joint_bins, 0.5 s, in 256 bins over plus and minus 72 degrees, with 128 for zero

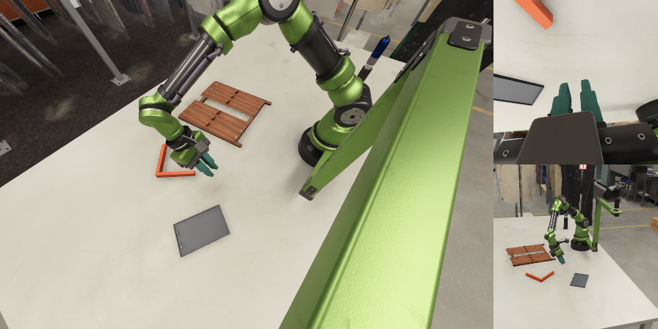R joints -22 46 36 87 -35 87 20, 246 329 70, -41 -9 -91, 21 -98 1, 17. Camera 19 448 528, 28 -38 -88, -80 -59 0

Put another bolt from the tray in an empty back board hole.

105 138 126 107 110 132 116 46
